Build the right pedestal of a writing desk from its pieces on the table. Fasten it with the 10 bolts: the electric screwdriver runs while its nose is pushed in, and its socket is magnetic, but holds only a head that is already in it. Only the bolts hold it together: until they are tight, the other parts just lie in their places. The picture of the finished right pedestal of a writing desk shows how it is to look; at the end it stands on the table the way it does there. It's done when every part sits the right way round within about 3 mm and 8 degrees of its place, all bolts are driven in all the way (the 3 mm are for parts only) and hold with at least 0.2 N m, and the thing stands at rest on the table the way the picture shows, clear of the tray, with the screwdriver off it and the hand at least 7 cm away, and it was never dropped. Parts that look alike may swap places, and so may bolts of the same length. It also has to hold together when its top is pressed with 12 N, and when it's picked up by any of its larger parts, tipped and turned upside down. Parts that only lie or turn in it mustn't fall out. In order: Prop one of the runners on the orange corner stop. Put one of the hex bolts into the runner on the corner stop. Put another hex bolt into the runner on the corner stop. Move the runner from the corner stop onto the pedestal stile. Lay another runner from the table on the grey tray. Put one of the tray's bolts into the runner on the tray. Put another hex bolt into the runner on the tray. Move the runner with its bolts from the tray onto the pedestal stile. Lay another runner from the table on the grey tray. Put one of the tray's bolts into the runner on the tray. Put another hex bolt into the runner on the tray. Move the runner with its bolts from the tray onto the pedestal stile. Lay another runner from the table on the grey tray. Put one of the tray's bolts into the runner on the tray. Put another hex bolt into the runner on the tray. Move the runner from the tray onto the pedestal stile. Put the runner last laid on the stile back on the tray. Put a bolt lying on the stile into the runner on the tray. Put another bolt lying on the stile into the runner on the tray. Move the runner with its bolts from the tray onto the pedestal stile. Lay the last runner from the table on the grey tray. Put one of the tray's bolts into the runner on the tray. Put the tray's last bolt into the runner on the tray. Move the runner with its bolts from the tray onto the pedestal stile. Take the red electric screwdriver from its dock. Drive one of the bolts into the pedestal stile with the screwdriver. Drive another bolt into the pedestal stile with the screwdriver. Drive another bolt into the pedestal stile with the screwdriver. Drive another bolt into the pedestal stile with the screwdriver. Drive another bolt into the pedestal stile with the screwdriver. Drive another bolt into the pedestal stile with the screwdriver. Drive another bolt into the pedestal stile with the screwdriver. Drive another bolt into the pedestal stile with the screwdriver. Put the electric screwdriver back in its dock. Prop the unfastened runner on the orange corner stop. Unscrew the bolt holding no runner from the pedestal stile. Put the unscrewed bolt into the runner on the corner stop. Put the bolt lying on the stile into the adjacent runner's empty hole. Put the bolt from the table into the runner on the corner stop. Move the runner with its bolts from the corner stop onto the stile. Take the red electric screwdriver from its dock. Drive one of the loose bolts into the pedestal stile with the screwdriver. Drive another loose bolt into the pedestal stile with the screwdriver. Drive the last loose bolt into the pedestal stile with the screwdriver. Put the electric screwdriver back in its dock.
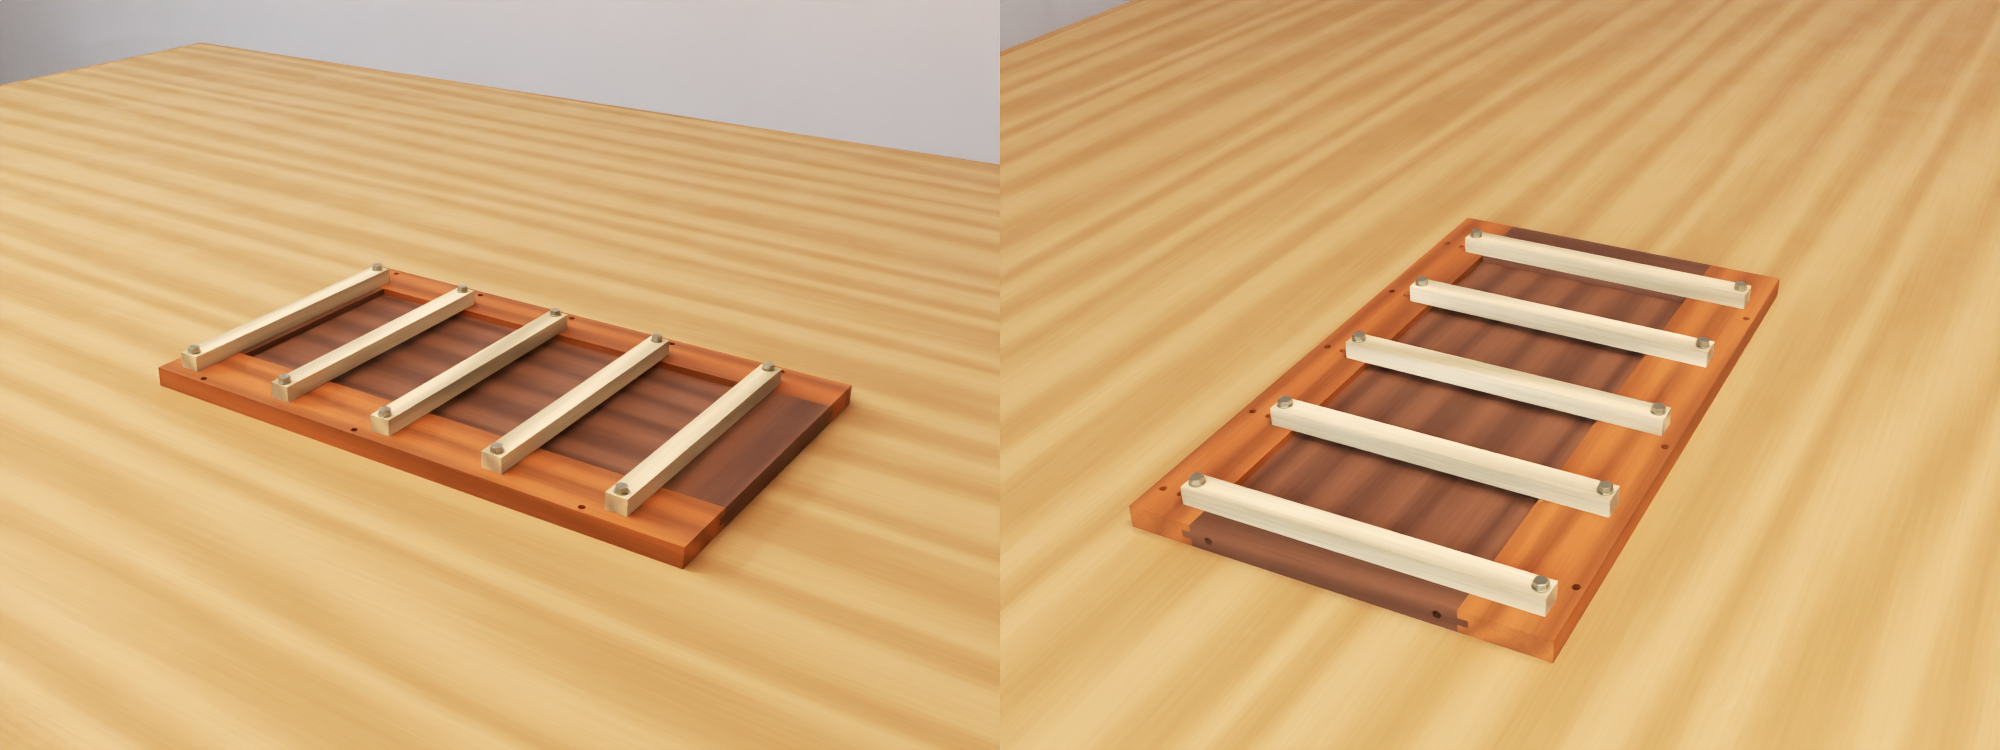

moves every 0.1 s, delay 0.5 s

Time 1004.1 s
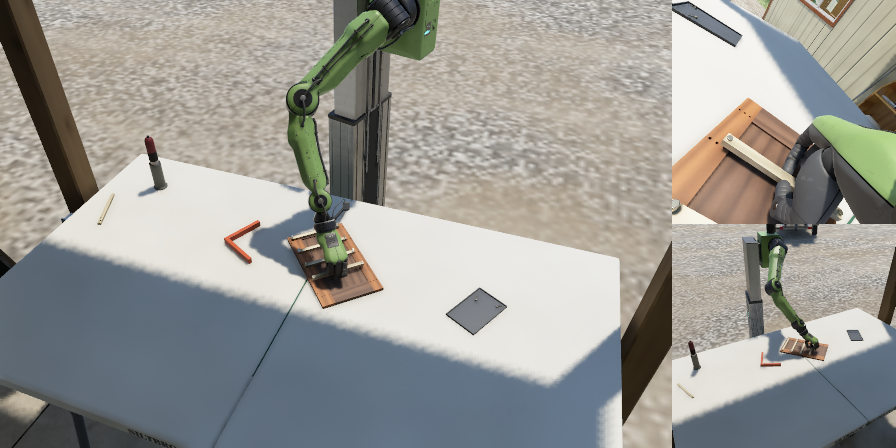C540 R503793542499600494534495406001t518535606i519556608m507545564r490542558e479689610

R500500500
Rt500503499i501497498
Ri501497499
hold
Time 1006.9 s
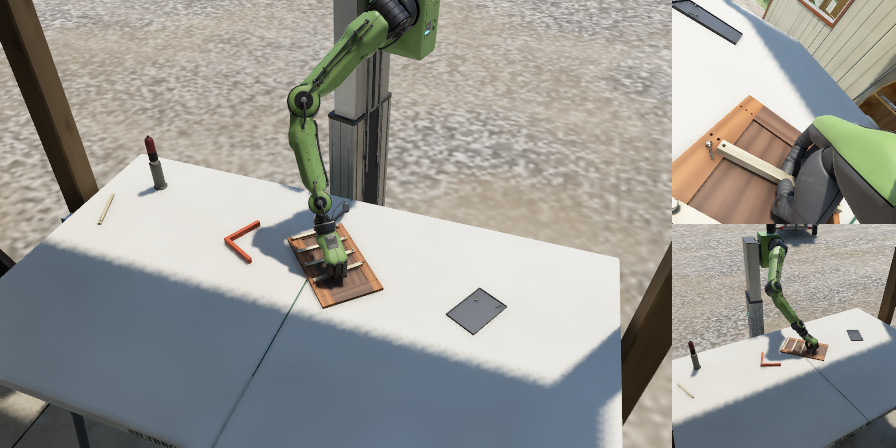C540 R503794542499600493534494406000t517538606i520553608m507545564r490542558e480691611

hold
hold
hold
hold
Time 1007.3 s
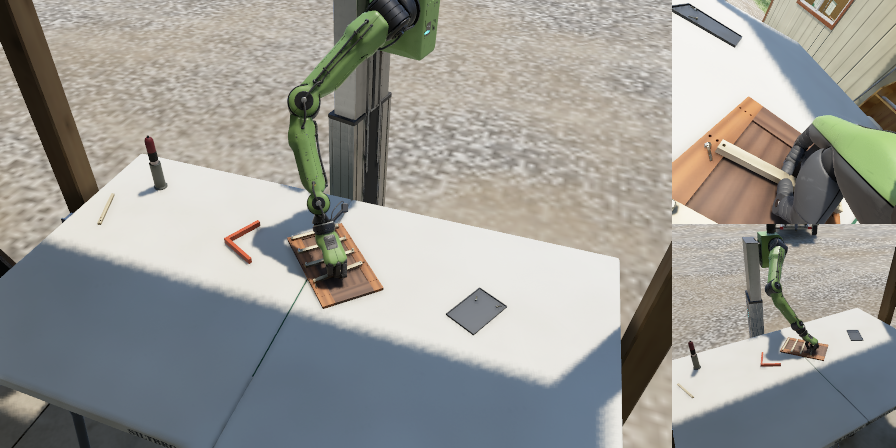C540 R503794542501600493535493406000t517538606i520553608m507545564r490542558e480691611

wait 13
R500500500500502500500
R500500500501503500500
R500500501501504499500
R500500501501505499500
R500500500501505500500
R500500500501504500500
hold
R500500500500501500500
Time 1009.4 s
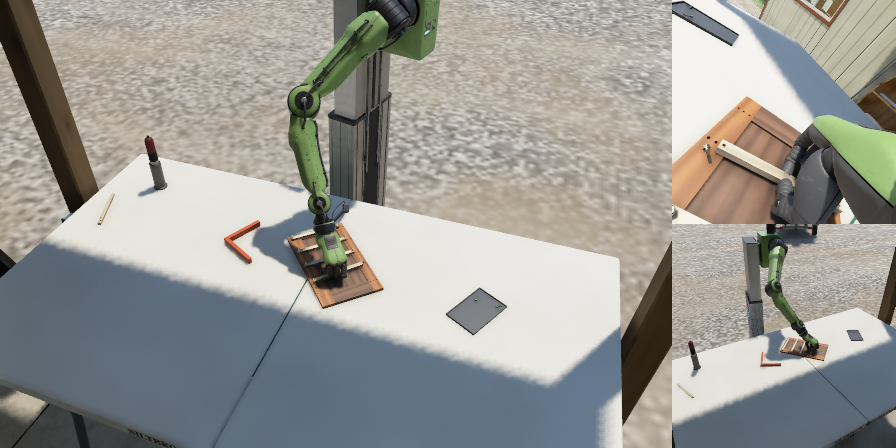C540 R503794542501600494531494405000t517538606i520553608m507545564r490542558e480691611

hold
hold
hold
hold
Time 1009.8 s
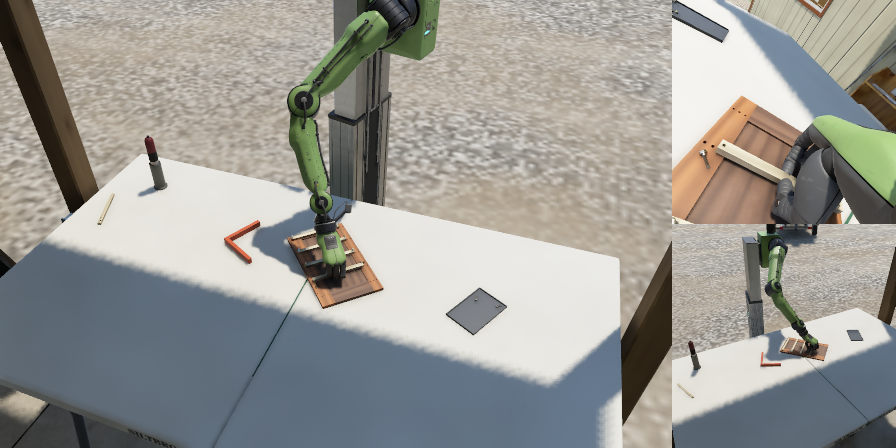C540 R503794542501600495525495403000t517538606i520553608m507545564r490542558e480691611

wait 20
R500501501
hold
R500501500
R500501500
R500501500
hold
hold
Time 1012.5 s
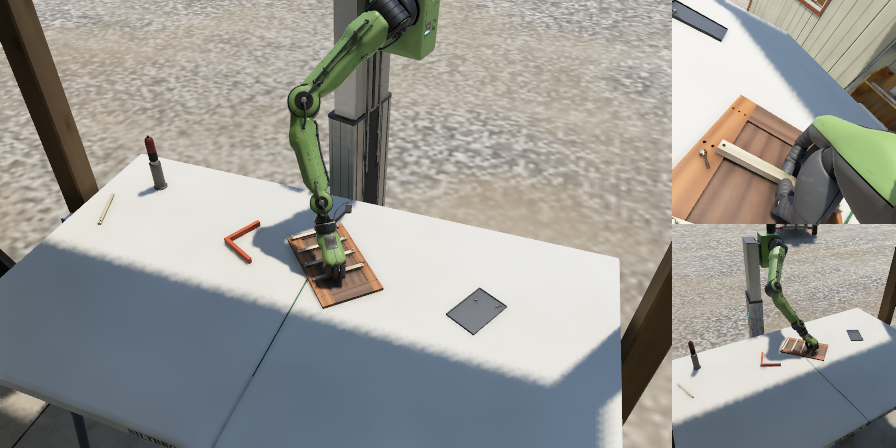C540 R503795542501600495525495403000t517538606i520553608m507545564r490542558e480691612

hold
hold
hold
hold
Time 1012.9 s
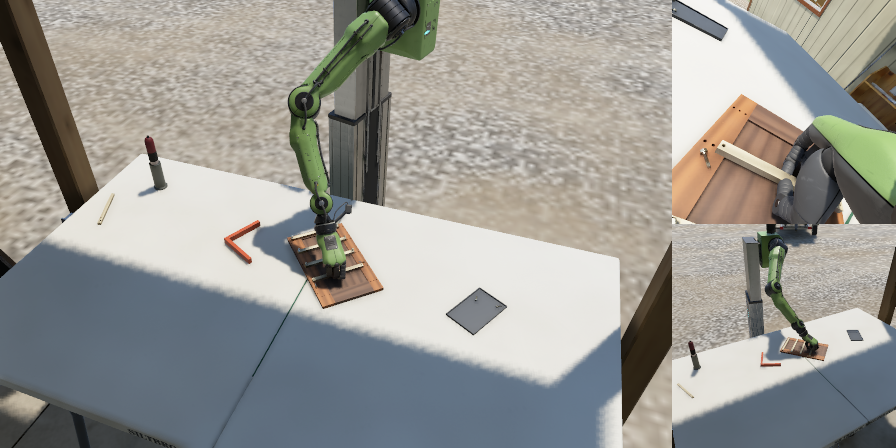C540 R503795542501600495525494403000t517537606i520553608m507545565r490542558e481692612

hold
hold
hold
hold
